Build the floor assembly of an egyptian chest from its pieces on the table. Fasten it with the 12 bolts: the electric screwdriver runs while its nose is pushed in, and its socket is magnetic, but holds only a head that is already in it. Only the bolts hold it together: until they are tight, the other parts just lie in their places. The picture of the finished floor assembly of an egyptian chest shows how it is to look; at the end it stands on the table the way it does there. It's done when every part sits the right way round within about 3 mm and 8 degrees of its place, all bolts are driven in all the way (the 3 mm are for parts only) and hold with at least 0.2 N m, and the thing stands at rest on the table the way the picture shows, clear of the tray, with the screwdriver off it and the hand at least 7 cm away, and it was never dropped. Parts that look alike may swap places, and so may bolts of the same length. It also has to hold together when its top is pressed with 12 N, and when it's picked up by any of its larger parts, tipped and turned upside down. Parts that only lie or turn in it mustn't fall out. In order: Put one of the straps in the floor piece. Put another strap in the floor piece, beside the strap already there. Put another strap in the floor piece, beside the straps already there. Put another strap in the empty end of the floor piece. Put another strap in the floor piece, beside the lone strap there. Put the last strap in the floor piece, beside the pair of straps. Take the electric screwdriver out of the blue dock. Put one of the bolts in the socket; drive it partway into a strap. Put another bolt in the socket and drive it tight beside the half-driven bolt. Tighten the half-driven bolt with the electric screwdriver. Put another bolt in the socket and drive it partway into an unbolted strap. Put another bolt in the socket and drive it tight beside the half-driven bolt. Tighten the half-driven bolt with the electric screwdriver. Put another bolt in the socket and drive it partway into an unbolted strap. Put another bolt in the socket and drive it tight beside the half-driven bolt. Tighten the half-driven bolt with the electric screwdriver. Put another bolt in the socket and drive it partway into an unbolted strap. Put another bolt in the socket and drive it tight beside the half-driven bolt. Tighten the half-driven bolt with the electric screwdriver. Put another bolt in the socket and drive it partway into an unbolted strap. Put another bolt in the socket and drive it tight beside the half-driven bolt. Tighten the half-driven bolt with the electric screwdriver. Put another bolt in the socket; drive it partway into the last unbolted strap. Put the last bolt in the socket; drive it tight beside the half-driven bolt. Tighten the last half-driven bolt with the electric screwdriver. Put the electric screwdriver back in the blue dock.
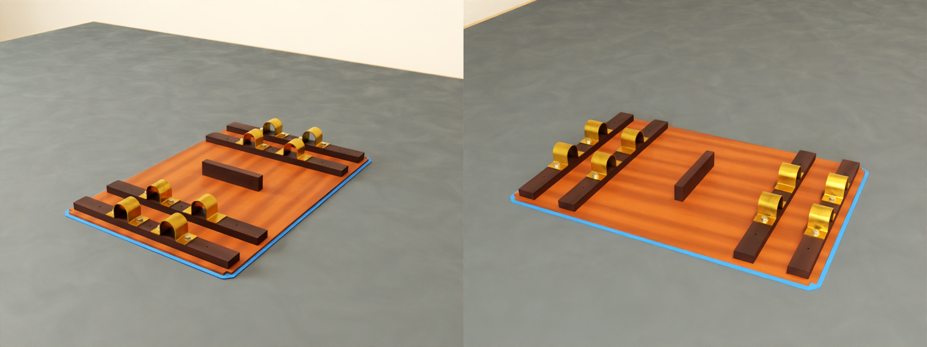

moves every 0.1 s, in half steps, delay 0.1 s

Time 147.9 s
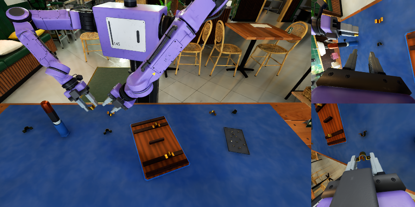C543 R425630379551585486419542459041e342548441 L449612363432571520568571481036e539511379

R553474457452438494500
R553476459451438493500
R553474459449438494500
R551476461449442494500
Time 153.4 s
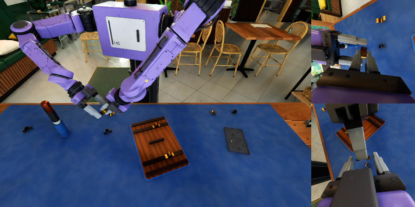C543 R443620364568571482474500403060e347557432 L443618364432571520568571481018e534516374

R457462514 L517484494
R445462521503502503500 L524484490496502499500
R435472528506504506500 L531490483493506496500
R422490540510506510500e473486566 L541500473489510491500
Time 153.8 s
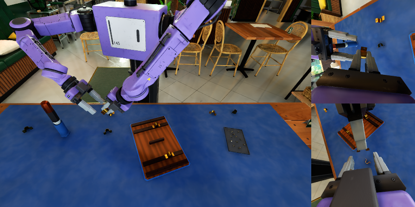C543 R436614367568571481473501404060e343554440 L446616363433571520568570480018e537513376

R408508552514510514500 L553514462485514487500e493482513
R396522563517512517500e472492586 L560524452479520484500
R386532567520516520500 L568534444475524480500
R383532570521516521500 L573534440473526479500
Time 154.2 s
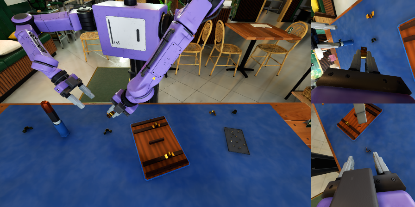C543 R420616375560578483467505406060e338553454 L455618356440578518570563467018e535511377

R383534573520516523500 L575536440472528477500
R385534568520516523500 L577534438473530476500
R382534560520518523500 L577534436475530477500
R382536546518518524500 L577534436476530476500
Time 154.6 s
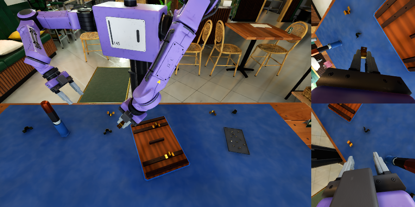C543 R400621387549586486457510410060e336552469 L468624346453587514570547446018e532511377

R382536526517518523500 L576536434479530476500
R384536505517518523500 L575536437479532476500
R384534482515520524500 L575536437480532474500
R384534462515520524500 L577534438480532474500
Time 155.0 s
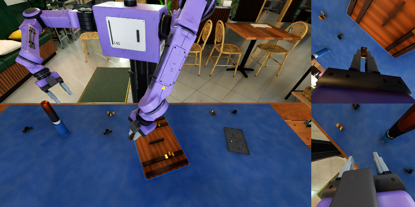C543 R380627391536593490446512417060e336552474 L481630335468594510564530429018e529513375

R386534441514520526500e499502436 L577534438483532474500
R386536430514520526500 L578532437483534474500
R386534424512520527500 L578530437486534474500
R386532421511520526500 L574530438487532476500
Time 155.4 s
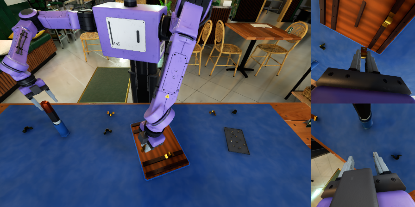C543 R363632383524597494436511424060e336552465 L493635326482598506553515417018e526517374

R389532418510520527500e519508405 L567534445490530476500
R399536423508520526500 L554538455492524480500e478538480
R410538431505518523500e528520414 L541544468493518484500
R430544448504514518500 L527546479496512490500e483534480
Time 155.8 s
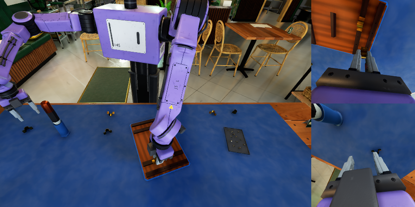C543 R344638369509600499427506432060e339553449 L505641317496600502539504408018e524524371

R456556470e522532454 L514550492
R479552484 L504540496
R490550496499502504500 L501536501
R496534499 L500524503
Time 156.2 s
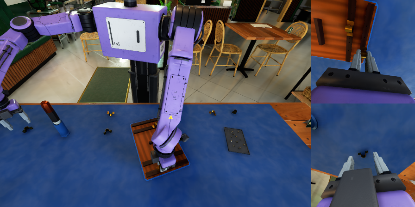C543 R335647362502600501422502437060e344557438 L508650314501600501534501406018e522531368

hold
R500506500
L500500500
hold
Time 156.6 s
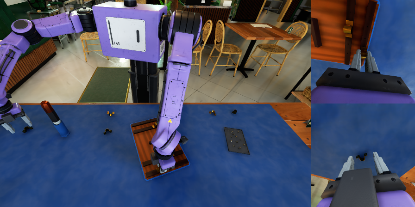C543 R334650362500600500422500437060e344558438 L508652315500600501534500406018e522532368

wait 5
L497504503499502499500
L496508504
L496512504
L500512503
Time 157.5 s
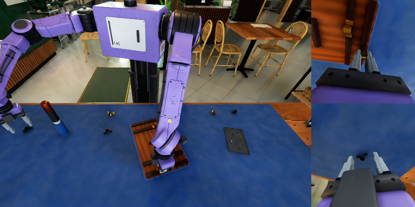C543 R334650362500600500422500437060e344558438 L508653315501600500533500406018e521533368

L500512500
L500510500
L500508500
L499506501
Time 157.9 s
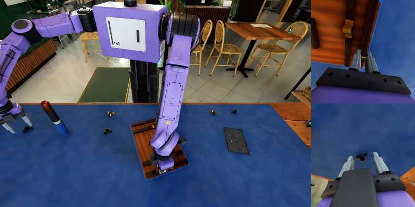C543 R334650362500600500422500437060e344558438 L508655315501600500533500406018e521534367

L500500500
hold
hold
L500500500
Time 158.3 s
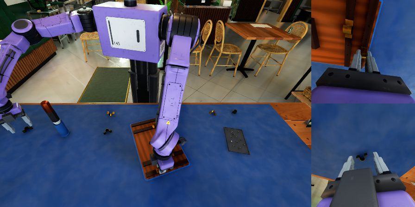C543 R334651362500600500422500437060e344558438 L507655315501600500533500406018e521534367

hold
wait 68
L500500500500500500514
L500500500500500500512
hold
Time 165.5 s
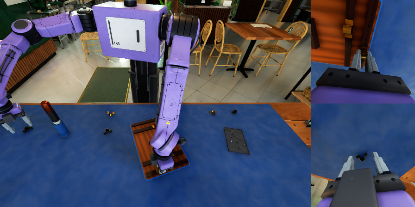C543 R334650362500600500422500437060e344558438 L507655315501600500533500406030e520534367

hold
hold
L500490500
L500478503
L499464501
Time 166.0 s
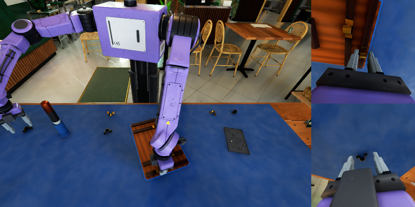C543 R334651362500600500422500437060e344558438 L507655315501600500533500406030e520534367

L497454503501500501506
L490444510503494506500
L479440521504488510500
L463432536508476517500
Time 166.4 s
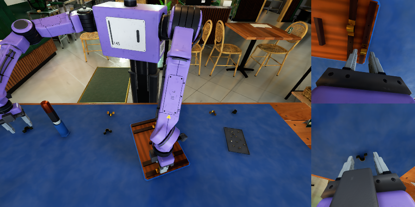C543 R334651362501600500422500437060e344558438 L506646316499600501535501406036e522526370

L450426549511468523500
L437418562515460530500
L427416572520456534500
L424414577522452537500
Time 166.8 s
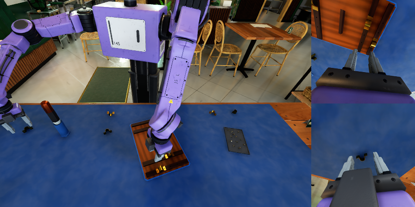C543 R334651362501600500422500437060e344558438 L498633324485599505551512415036e527514375

L423414579525452537500
L424410580529452536500
L423408581532454536500
L424406583536456534500
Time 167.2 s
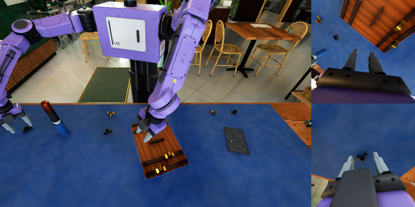C543 R334651362501600500422500437060e344558438 L485618337463592511568535435036e536505382

L424408583538458536500
L427412580538460533500
L429420576538464530500
L441434563532472524500
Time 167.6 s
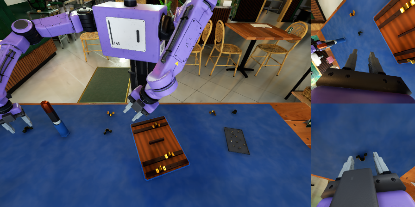C543 R334651362501600500422500437060e344558438 L472603350442580516572559463036e545500389

L456450549527480519500
L473468529517488511500
hold
hold
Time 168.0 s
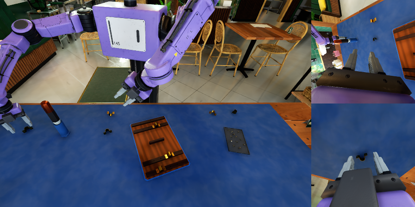C543 R334650362501600500422500437060e344558438 L465595358433571520569570480036e548499391

hold
hold
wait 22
R500504503500496500500
R501510504500488500500
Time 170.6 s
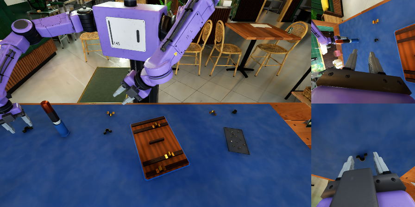C543 R334651362500600500422500437060e344558438 L465595358432571520568571481036e548499391

R501520510500480500500
R503528514500474500500
R503534514500476500500
R503534509500484500500
